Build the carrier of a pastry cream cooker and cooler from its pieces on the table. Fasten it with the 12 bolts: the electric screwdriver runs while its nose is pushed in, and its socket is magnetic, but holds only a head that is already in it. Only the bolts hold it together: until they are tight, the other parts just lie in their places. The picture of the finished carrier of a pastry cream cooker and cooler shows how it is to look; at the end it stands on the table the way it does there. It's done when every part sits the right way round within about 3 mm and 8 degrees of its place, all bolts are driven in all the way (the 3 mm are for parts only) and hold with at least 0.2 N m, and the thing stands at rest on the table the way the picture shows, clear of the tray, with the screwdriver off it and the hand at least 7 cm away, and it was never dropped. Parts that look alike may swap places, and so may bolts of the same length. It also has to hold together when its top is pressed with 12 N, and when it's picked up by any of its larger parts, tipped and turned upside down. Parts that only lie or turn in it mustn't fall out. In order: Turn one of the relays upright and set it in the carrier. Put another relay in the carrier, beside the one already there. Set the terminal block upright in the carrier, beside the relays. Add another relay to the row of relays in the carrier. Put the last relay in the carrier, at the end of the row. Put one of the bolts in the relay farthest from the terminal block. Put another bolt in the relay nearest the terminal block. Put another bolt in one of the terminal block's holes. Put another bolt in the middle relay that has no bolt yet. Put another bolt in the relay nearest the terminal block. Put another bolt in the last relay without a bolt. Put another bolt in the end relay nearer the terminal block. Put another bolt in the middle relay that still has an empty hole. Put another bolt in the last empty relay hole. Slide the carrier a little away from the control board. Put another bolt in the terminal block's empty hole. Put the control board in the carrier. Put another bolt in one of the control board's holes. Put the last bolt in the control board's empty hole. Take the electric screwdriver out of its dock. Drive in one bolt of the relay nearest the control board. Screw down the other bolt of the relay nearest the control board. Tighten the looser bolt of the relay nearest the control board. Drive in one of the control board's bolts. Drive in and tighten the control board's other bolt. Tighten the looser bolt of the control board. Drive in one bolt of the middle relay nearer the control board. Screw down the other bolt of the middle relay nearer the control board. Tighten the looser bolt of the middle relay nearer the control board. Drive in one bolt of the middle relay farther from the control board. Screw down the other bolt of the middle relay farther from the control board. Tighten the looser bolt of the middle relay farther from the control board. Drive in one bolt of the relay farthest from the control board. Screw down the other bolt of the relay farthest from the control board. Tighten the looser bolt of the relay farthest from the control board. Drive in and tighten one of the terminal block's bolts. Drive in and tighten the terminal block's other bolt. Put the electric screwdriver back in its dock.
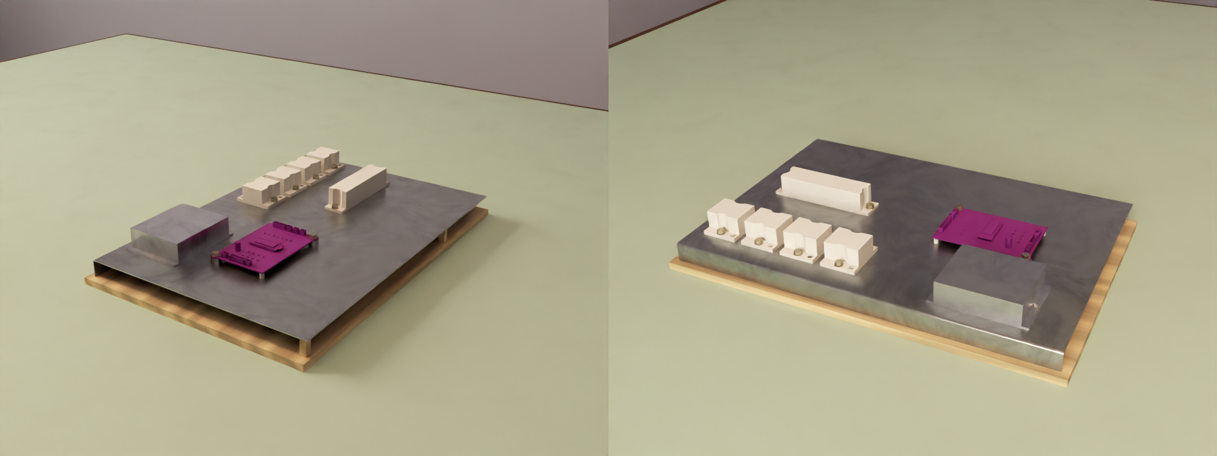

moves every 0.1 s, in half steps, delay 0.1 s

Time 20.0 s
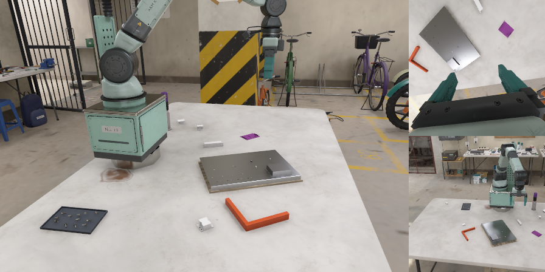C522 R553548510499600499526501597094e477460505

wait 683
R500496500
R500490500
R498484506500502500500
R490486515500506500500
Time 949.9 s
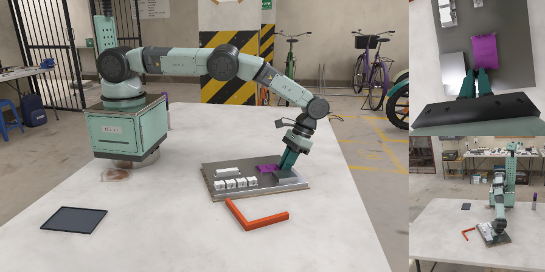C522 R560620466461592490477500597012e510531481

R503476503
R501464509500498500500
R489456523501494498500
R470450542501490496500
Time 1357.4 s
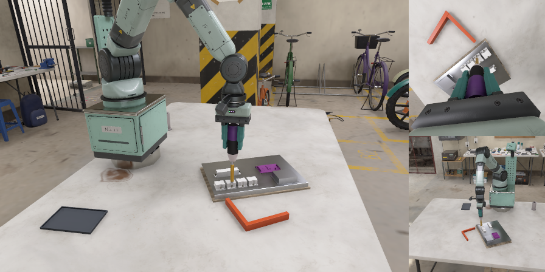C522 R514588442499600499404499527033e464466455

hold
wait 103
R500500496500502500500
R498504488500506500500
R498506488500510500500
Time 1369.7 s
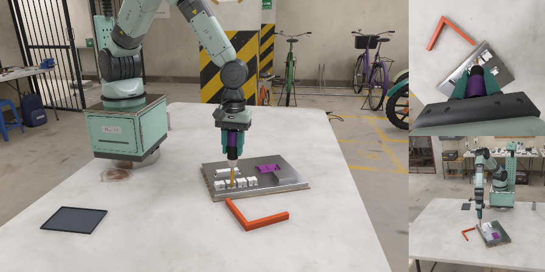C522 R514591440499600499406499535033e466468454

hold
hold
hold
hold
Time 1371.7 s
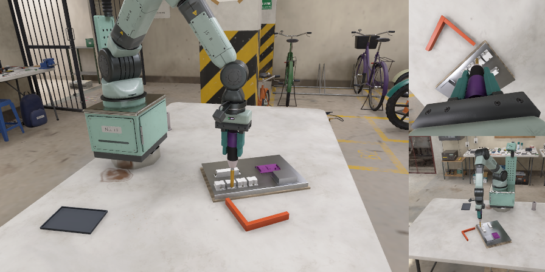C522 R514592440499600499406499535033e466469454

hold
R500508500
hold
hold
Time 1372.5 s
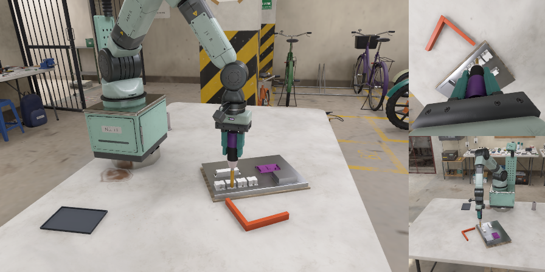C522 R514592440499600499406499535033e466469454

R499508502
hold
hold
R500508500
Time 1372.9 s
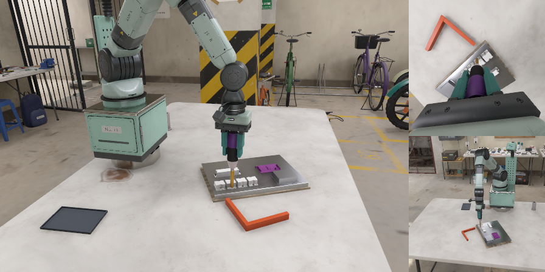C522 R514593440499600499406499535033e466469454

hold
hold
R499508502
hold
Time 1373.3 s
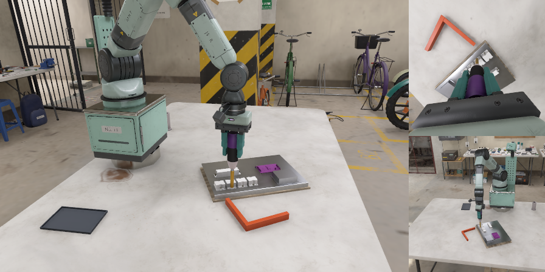C522 R514593440499600499406499535033e466469454

R500508500
R500508500
hold
R499510502
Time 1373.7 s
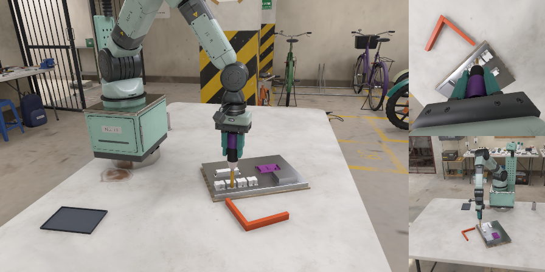C522 R514593440499600499406499535033e467470454

hold
hold
hold
hold
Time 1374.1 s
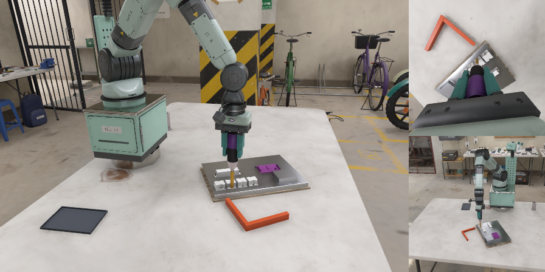C522 R514593440499600499406499535033e467470454

hold
hold
hold
hold
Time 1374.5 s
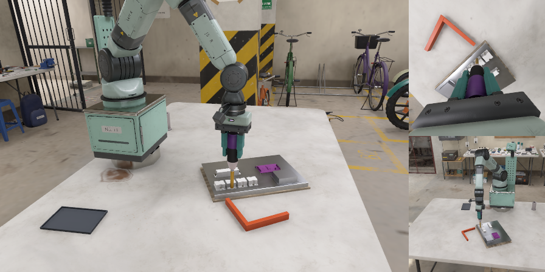C522 R514593440499600499406499535033e467470454

hold
hold
hold
hold
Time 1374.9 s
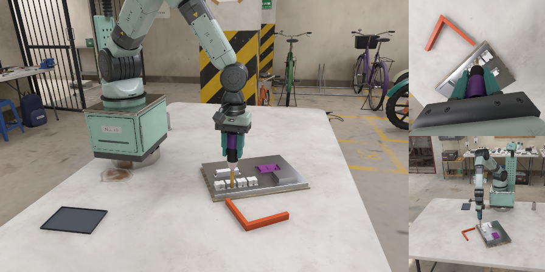C522 R514593440499600499406499535033e467470454

hold
hold
hold
hold
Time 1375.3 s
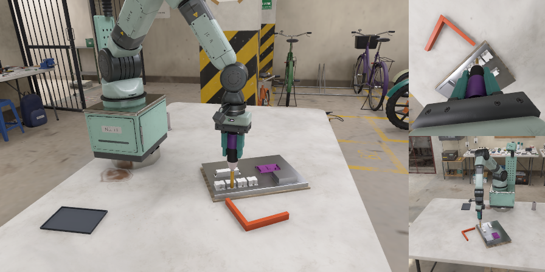C522 R514593440499600499406499535033e467470454

hold
hold
hold
hold
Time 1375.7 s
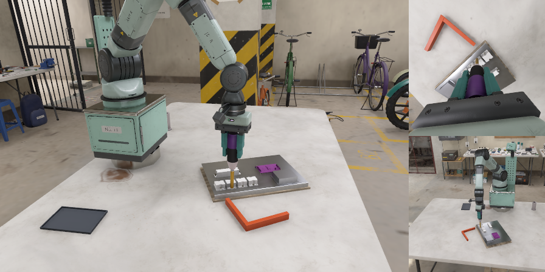C522 R514593440499600499406499535033e467470454

hold
hold
hold
hold
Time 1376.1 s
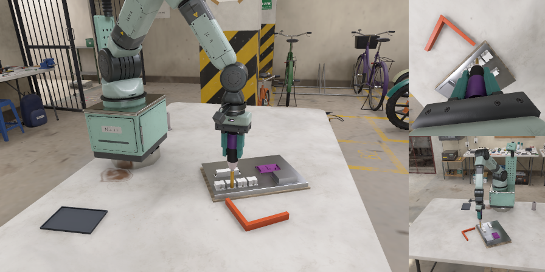C522 R514593440499600499406499535033e467470454

hold
hold
R500504500
R500500500
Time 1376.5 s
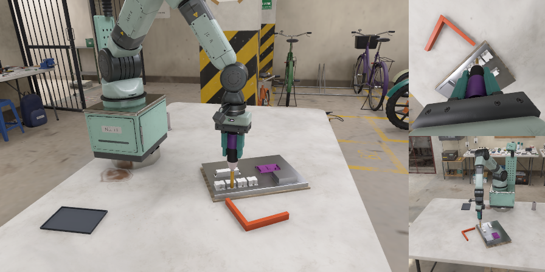C522 R514593440499600499406499535033e467470454

R500490500
R499480502
R500476500
R502476501
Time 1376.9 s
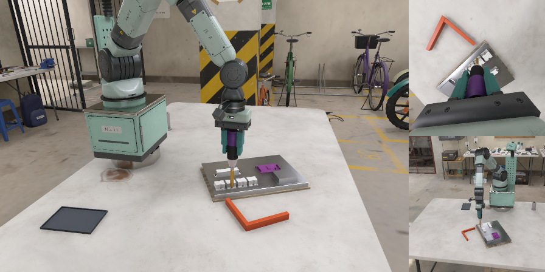C522 R514590440499600499406500535033e465468454

R502482501500502500500
R501490503500504500500
R500496506500508500500
R498498510500514500500
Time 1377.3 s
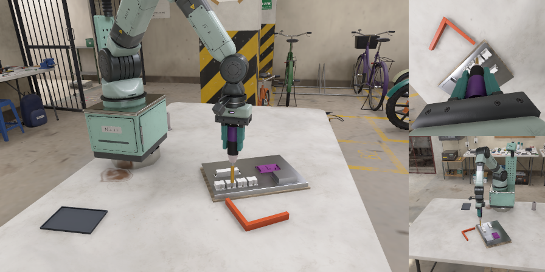C522 R514588440499600499407500537033e464466455

R499498514500520500500
R500498517500524500500
R499498519500528500500
R498498521500530500500
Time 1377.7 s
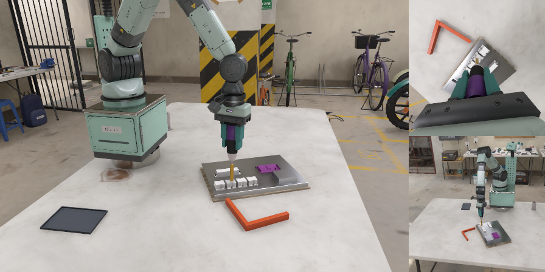C522 R514588444499600499414500551033e465465458

R499498519500528500500
R500498517500524500500
R499498513500520500500
R500498511500514500500
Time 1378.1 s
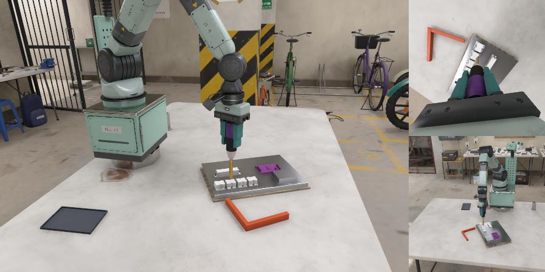C522 R513588447499600499426500567033e467464462

R500498506500510500500
R500498504
R499498502500502500500
hold
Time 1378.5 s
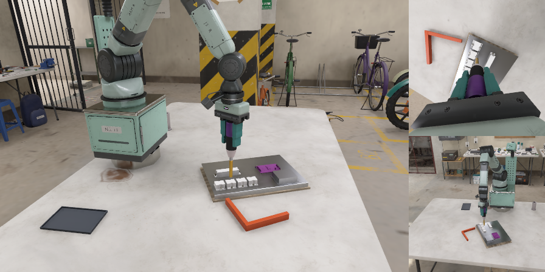C522 R513588449499600499430500572033e467463464

R500498500
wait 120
R496502499500506500500
R491504496500510500500
R493506497500512500500
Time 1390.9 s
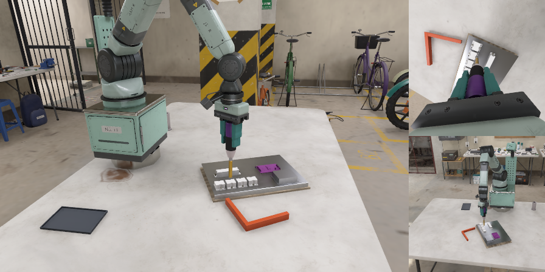C522 R513588449499600499432500573033e467463464

R496504499500514500500
R500504500
R501504498500504500500
R501504498
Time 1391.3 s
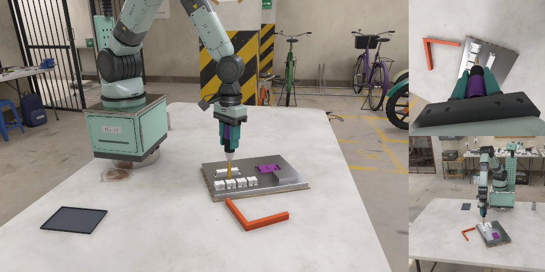C522 R512589448499600499438500578033e468464464

R499502497
R499504497
R501506498
R500506500
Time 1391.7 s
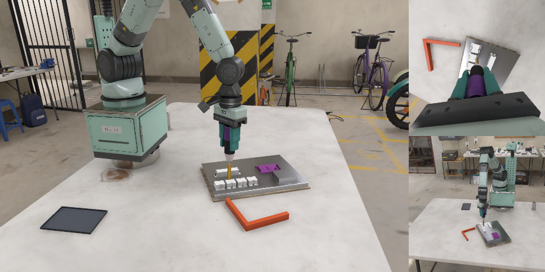C522 R512591448499600499438500579033e469465463

R500504500
R500504500
R502504501
R501506503
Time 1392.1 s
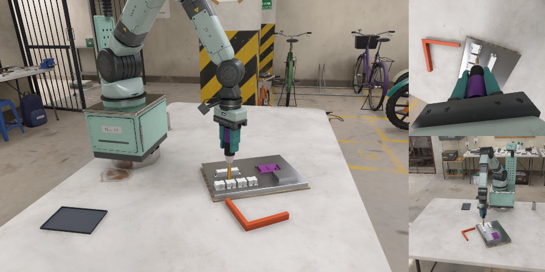C522 R512592448499600499438500579033e469465463

R500504500
R500506500
R500508500
hold
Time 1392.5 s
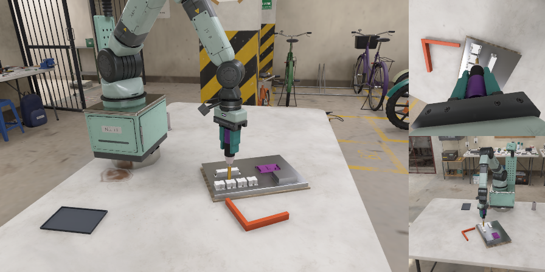C522 R512593448499600499438500578033e470466463

R499506502
R499506502
hold
R500508500
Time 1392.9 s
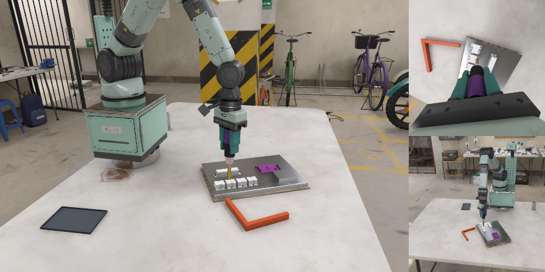C522 R512593448499600499438500578033e470466463

hold
R500508500
hold
R499508502
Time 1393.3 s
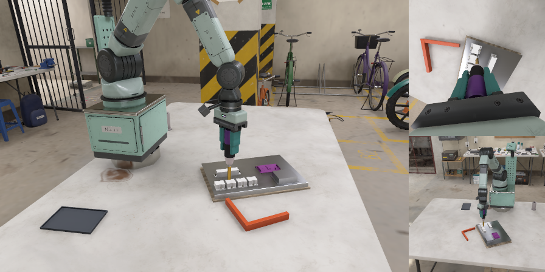C522 R512593448499600499438500578033e470466462

hold
R499508502
hold
hold
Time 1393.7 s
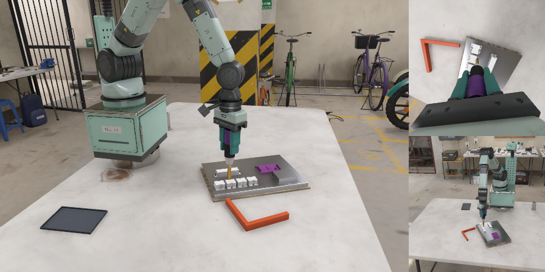C522 R512593448499600499438500578033e470466463

hold
hold
hold
hold
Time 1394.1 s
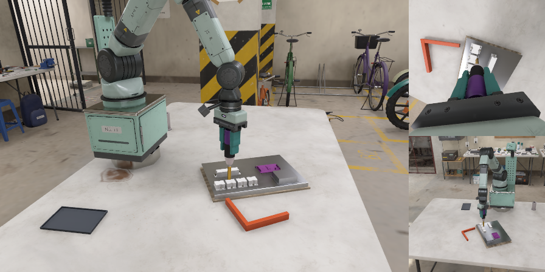C522 R512593448499600499438500578033e470466463

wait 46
R500506500
R500502500
R499494502
R499484502
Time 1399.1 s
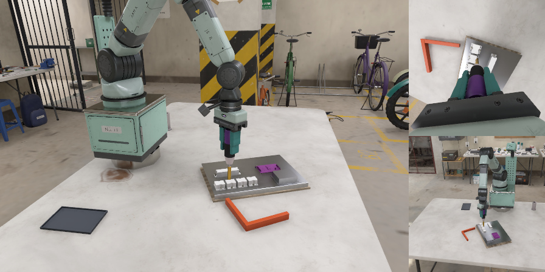C522 R512593448499600499438500578033e470466462

R501478503
R502472501
R499478497
R495488491
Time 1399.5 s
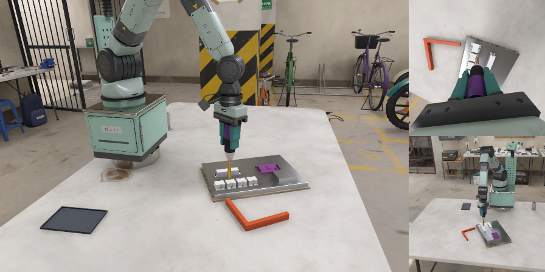C522 R512588448499600499438500579033e468464464

R489494485
R485498479
R482498474
R479498470
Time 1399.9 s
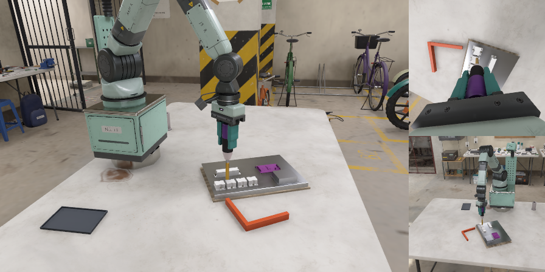C522 R510588444499600499438500579033e466463462

R482498476
R485498483
R493498491
hold
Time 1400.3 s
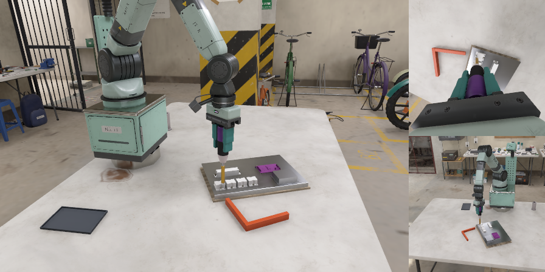C522 R506587440499600500438500579033e463463460

hold
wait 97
R495502496500502500500
R491504490500508500500
R493506491500510500500
